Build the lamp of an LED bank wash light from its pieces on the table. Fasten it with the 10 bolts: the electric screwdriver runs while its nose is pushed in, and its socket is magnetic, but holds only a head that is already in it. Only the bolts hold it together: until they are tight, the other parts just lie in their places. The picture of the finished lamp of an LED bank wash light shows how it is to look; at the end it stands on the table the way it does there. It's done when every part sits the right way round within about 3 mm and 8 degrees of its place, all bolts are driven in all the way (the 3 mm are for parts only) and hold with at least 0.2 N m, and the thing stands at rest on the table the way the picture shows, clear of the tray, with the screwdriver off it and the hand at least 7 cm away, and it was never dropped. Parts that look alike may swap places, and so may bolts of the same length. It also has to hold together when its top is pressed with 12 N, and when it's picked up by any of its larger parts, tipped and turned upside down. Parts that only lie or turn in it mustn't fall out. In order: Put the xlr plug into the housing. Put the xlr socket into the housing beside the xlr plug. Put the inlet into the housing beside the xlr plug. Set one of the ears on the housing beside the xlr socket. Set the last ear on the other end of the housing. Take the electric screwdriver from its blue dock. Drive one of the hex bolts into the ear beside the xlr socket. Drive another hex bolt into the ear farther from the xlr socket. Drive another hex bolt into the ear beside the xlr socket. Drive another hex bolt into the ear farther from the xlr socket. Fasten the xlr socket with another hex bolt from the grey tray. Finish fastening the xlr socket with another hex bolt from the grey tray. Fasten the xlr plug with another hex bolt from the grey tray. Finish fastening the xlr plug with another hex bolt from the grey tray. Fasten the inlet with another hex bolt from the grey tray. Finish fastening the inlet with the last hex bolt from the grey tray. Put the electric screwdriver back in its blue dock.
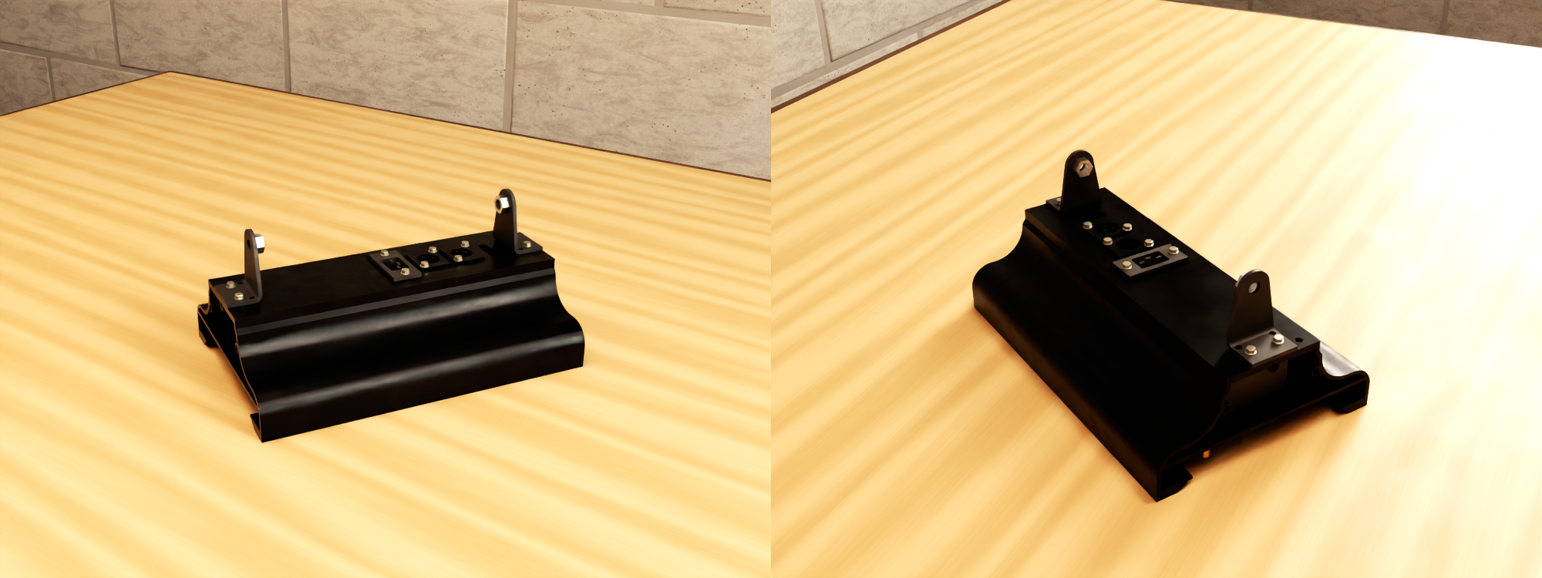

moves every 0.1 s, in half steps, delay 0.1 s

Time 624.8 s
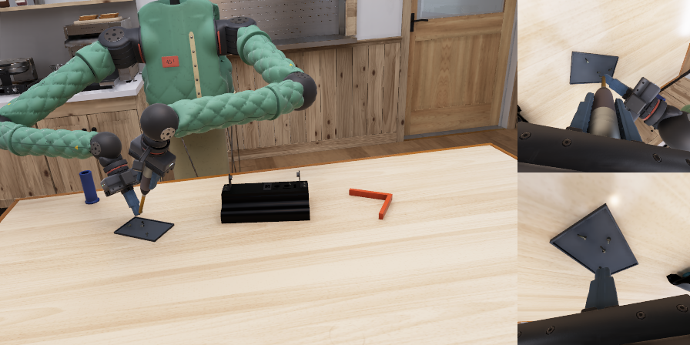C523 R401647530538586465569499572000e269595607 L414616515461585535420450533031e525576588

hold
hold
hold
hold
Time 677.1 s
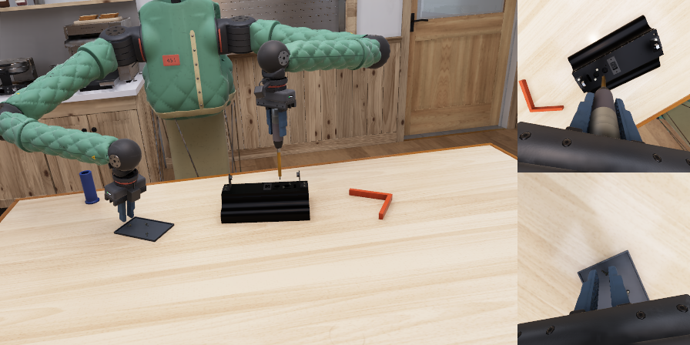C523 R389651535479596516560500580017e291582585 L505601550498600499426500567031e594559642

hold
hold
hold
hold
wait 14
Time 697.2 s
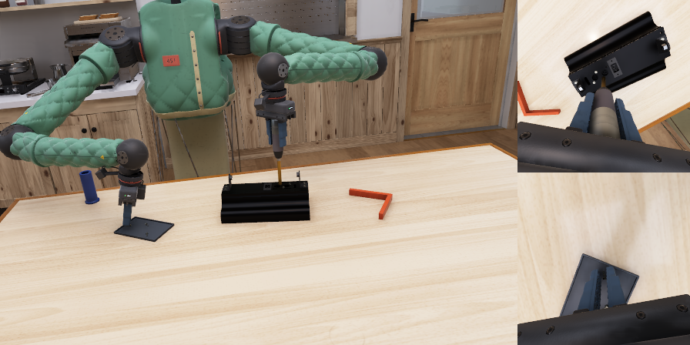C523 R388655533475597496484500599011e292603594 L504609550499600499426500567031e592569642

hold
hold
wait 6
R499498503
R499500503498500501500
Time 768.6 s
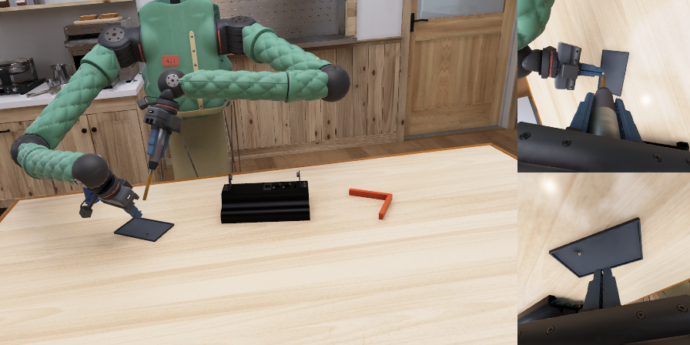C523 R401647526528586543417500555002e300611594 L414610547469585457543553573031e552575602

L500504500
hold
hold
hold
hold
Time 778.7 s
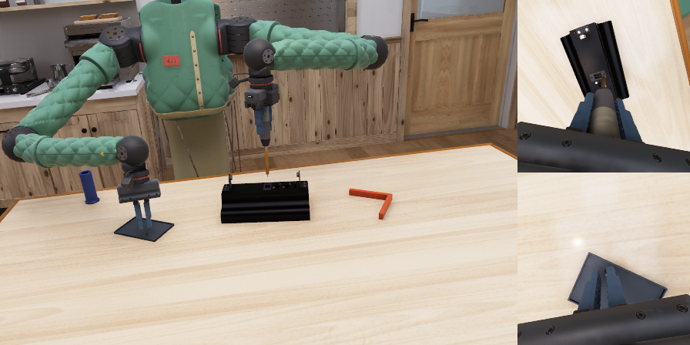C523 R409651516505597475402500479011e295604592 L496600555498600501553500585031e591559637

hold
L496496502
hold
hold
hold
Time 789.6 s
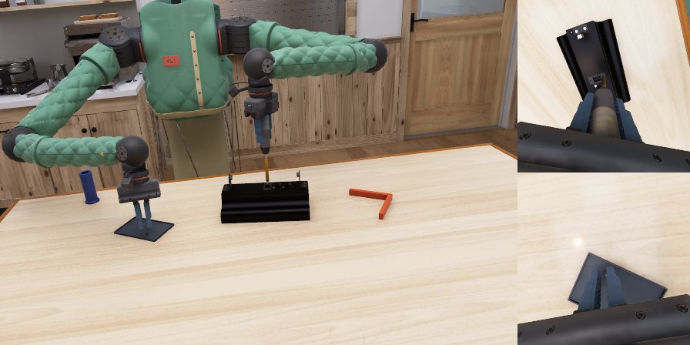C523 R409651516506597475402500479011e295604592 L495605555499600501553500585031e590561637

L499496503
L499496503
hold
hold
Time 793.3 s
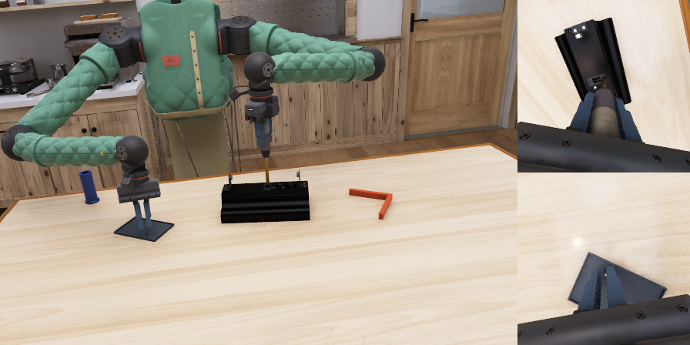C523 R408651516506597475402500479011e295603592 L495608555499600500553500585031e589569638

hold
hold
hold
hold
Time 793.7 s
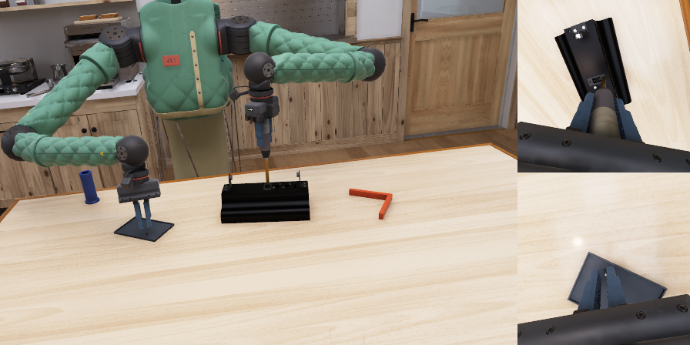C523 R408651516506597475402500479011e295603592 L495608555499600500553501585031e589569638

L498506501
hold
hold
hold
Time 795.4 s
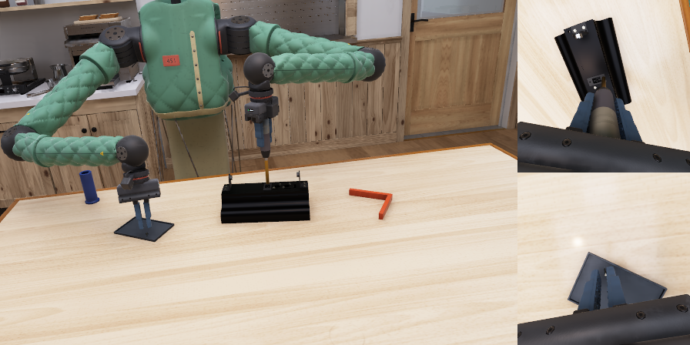C523 R408651516506597475402500479011e295603592 L495608555499600501553500585031e589569638

R499516498500496500500
R499520498500496500500
R498514501
R498510501
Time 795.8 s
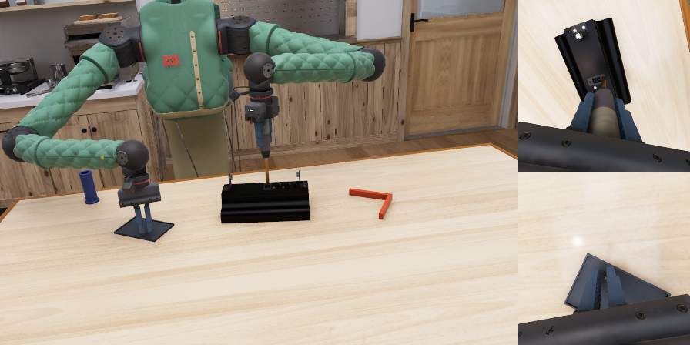C523 R409654516506597475403500476011e295604592 L495608555499600501553500585031e589569638

R498506501
R499504503
R499504503
R498504501
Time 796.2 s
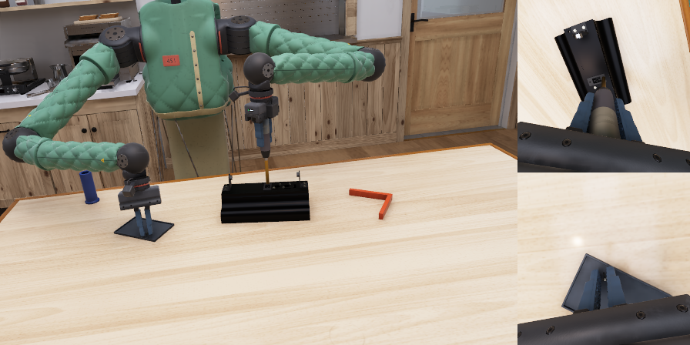C523 R408656516506597475403500476011e295605593 L495608555499600501553500585031e589569638

R498502501
R498502501 L499506503
hold
hold
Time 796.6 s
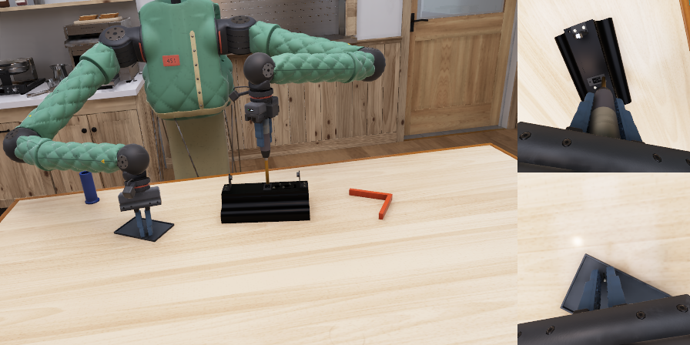C523 R408657516506597475403500476011e295605593 L495608555499600500553500585031e589569638

hold
hold
hold
hold
Re528568525
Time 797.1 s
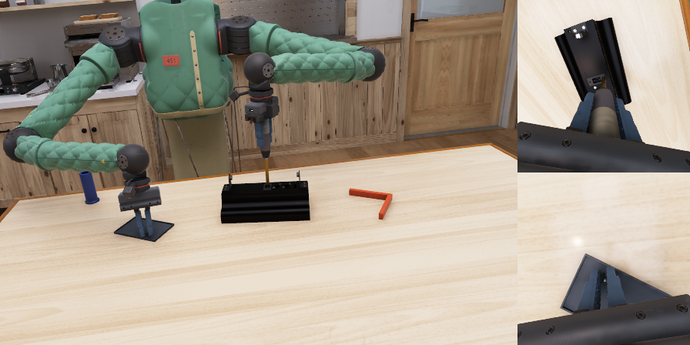C523 R408657516506597475403500476011e295605593 L495608555499600500553500585031e589569638

hold
hold
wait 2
R499498503500500500496
hold
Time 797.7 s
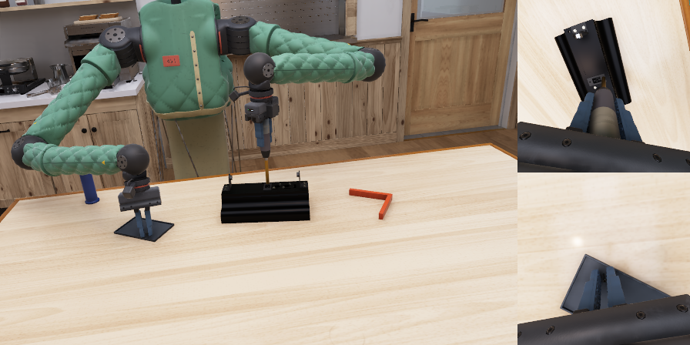C523 R408657515506597475403500476011e297613596 L495608555499600500553500585031e589569638

hold
hold
R500498500
R503498503499500498497
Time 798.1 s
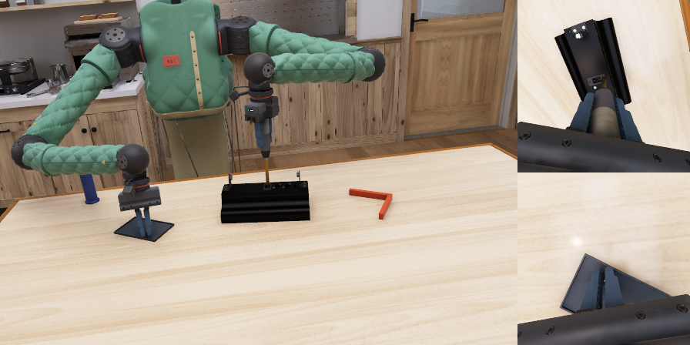C523 R408656516506597475403500476006e297613596 L495608555499600500553500585031e589569638

R507498506
R508498509500500500500
R508498509
R508498508
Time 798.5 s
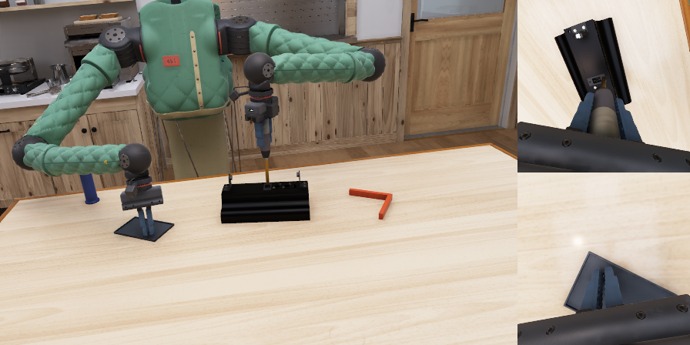C523 R410656517506597475403500476006e298614596 L495608555499600500553500585031e589569638

R508498508500500500505
R505498507
R502498504
hold
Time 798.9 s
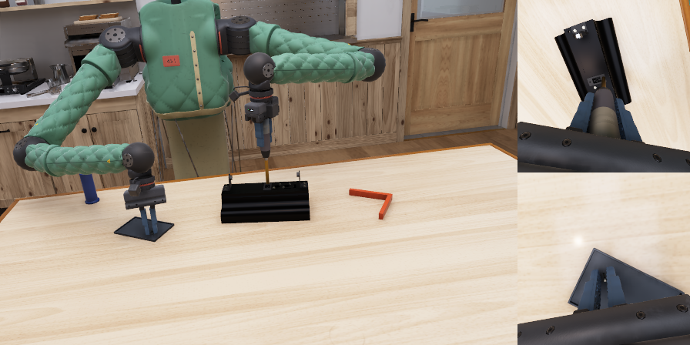C523 R411656518506597475403500476011e299614596 L495608555499600500553500585031e589569638

hold
R498494501
R500490500
R500482500500500500503
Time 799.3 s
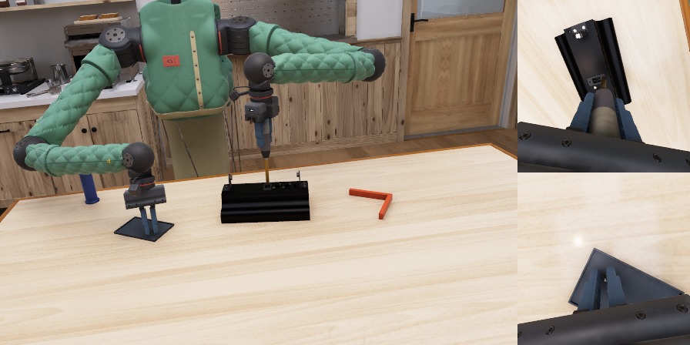C523 R412656518506597475403500476011e299614596 L495608555499600500553500585031e589569638

R500474500
R499474498
R500480496500500500496
R498486496
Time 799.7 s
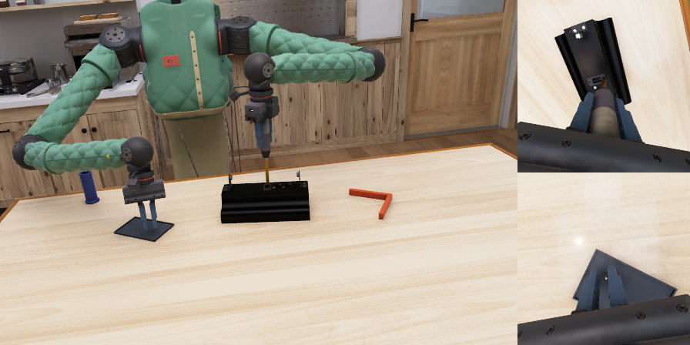C523 R412652517506597475403500476014e299613595 L495608555499600500553500585031e589569638

hold
R499498503500500500506
hold
hold
hold
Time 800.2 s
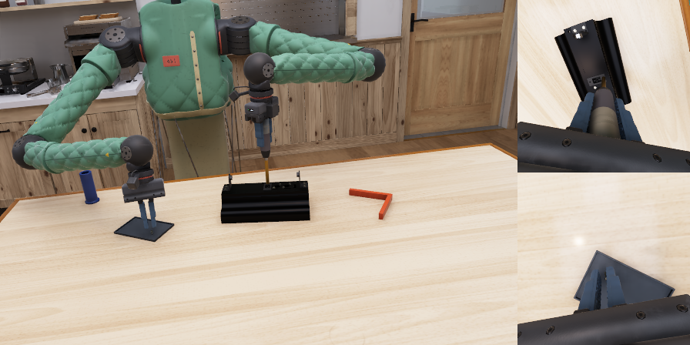C523 R412651517506597475403500476010e300612594 L495608555499600500553500585031e589569638

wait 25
R500502500500498500500
R499512498499494498500
R497520499499492498500
R498520501
R498512501
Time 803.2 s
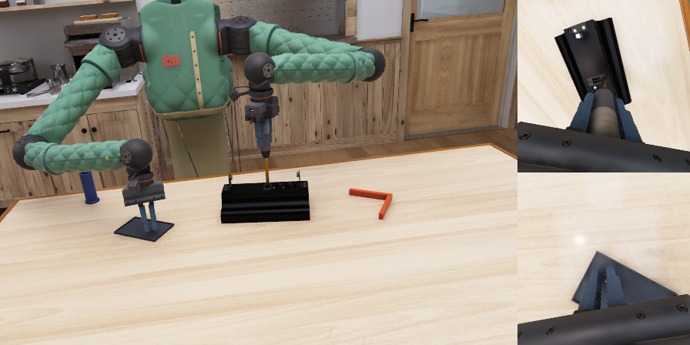C523 R412654517507597475404500473010e299613595 L495608555499600500553500585031e589569638

R498508501
R499506503
R499504503
R499502503
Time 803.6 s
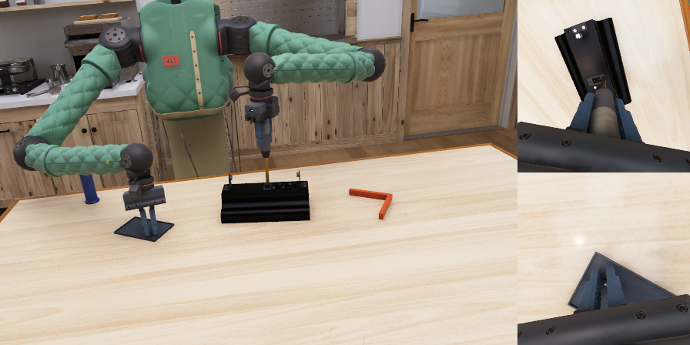C523 R412656516508597475404500472010e299614596 L495608555499600500553500585031e589569638

hold
hold
hold
hold
Re523536512
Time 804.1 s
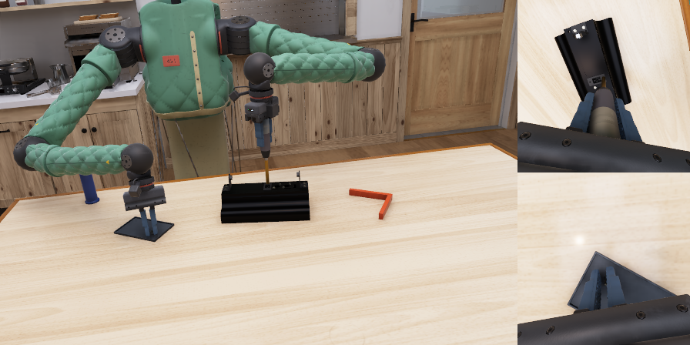C523 R412657517508596475404500472010e299614596 L495608555499600500553500585031e589569638

hold
R501502502
hold
hold
hold
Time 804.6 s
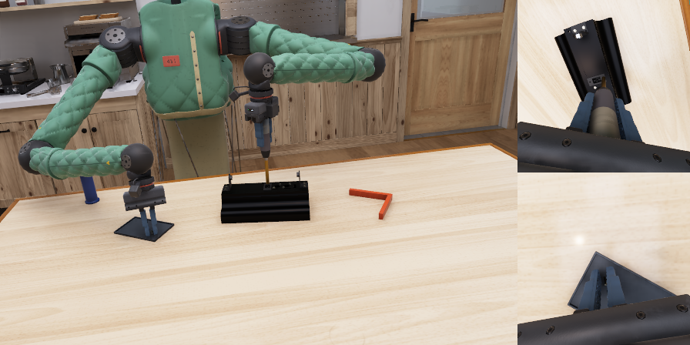C523 R412657516507597475404500472010e301619598 L495608555499600500553500585031e589569638

hold
hold
hold
R498502501500500500490
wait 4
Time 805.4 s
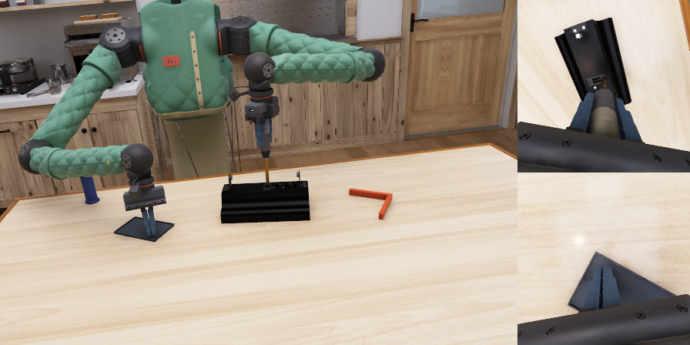C523 R412657516507597475404500472002e301618598 L495608555499600500553500585031e589569638

R499498503 L499502503
R499492503 L499498503
R499482503 L499490503
R499470503 L501482502
R499472503 L501470502
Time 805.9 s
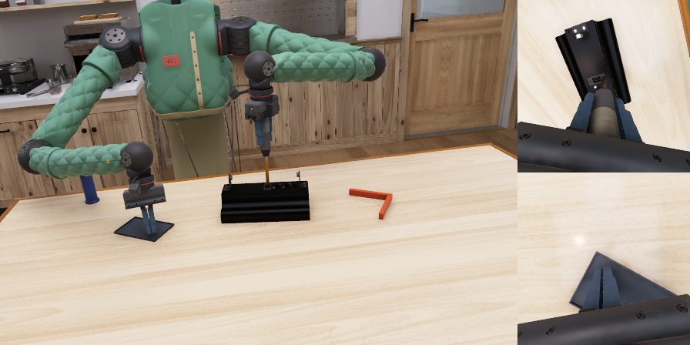C523 R412654516507597475404500472002e301618597 L495607555498600501553500585031e589569638

R497478503 L499454503
R496486502 L496454502
L496464502
L496480502
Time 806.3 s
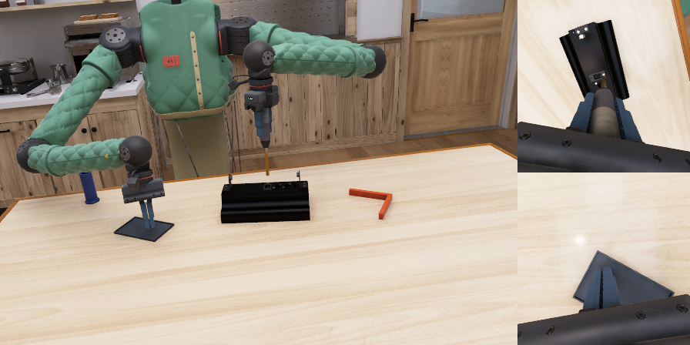C523 R412651517507597475404500472002e301617597 L495600555499600500553501585031e589566637

hold
L498494501
hold
hold
L497496503
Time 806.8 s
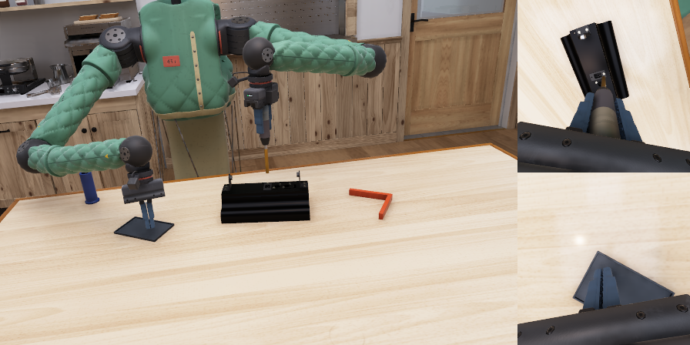C523 R412651517507597475404500472002e301617597 L495598555499600500553500585031e589565636

hold
hold
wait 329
R499494503
R496482502503500501500 L497486503
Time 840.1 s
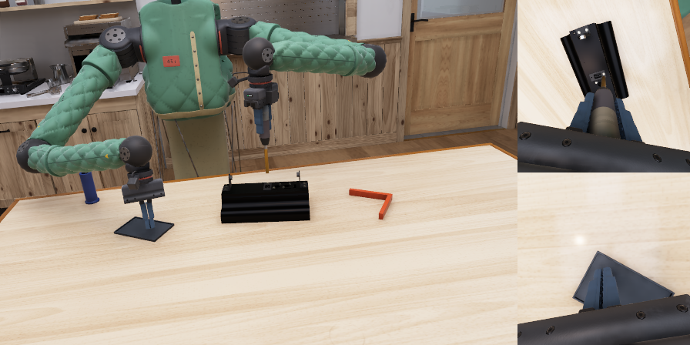C523 R412651517507597475404500472002e301617597 L495598555499600500553500585031e589565637

R496466502504500500500 L497476503
R492444501507500501500 L499464503
R491430504508500503500 L499458503
R493418505510500502500 L499462503
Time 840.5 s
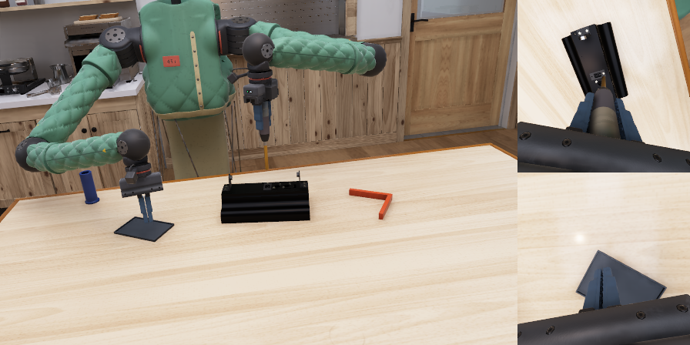C523 R411644516507597478404500472002e301614595 L495595555499600500553500585031e589564636

R495410504510500502500e517462469 L499472503
R493408503510500502500 L498484501
R493406503510500504500e507436460 L498490501
R493406503510500504500e493400453
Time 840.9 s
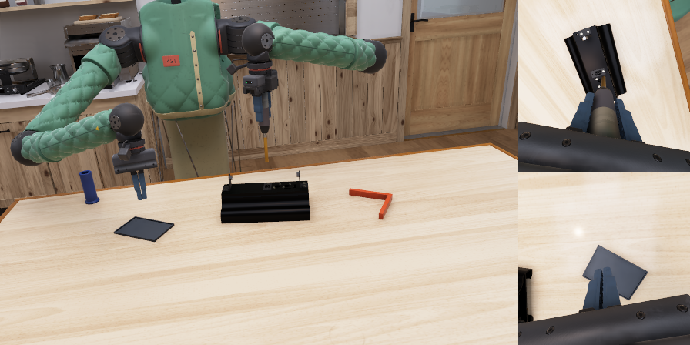C523 R410626517505599485404500472002e303606589 L496589555499600500553500585031e589562635

R490406502510500502500e483376455
R488408503512500502500e484372461
R486408504512500502500e491388469
R488408503512500502500e498400475
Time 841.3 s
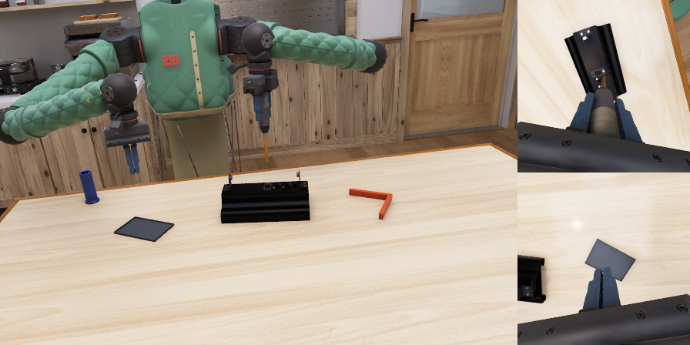C523 R409607517502600493404500472002e299581580 L496589555499600500553500585031e589562635

R491422504510500502500e500410480
R492442501507500501500e501428487 Le493498490
R492464501
R494482502
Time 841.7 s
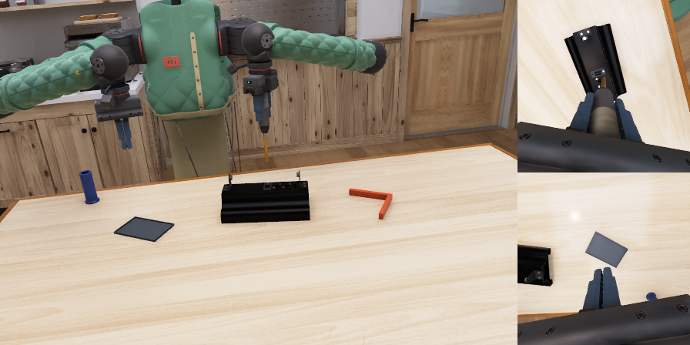C523 R407590518500600500404500472002e296560577 L496589555499600500553500585031e589561635

hold
hold
hold
hold
R499496503
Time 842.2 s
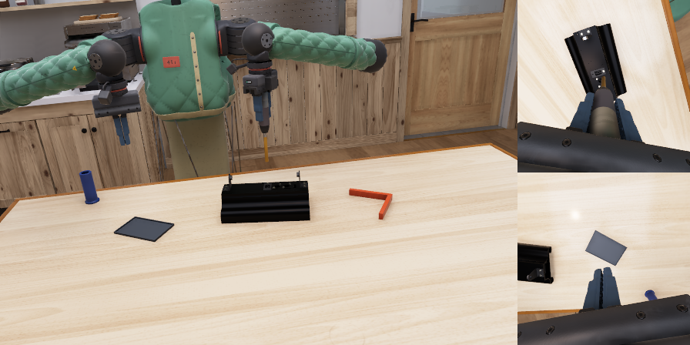C523 R406588518500600500404500472002e296559576 L496589555499600500553500585031e589561635

hold
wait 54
R497506503502506499500 L489492500500502500500
R493518505505514496500 L474486496499504503500
R492540508507526491500 L451478492494506507500
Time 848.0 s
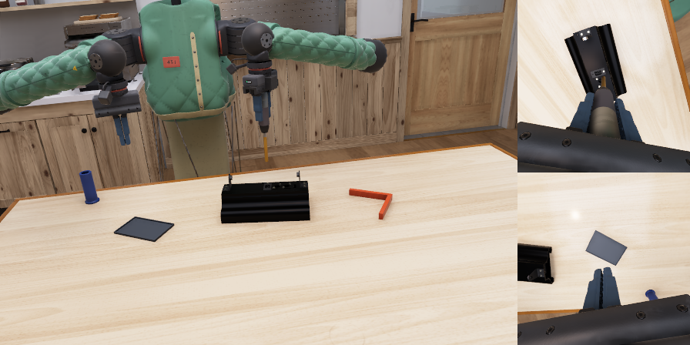C523 R406589518500600501404501474002e296559576 L495589555499600500554500584031e589561635

R491562510510540487500e487546514 L429468491492510512500
R491572515513546486500 L419464489490512513500
R492574517515550485500 L416466486490514513500
R495576515518550486500 L416480486490514513500
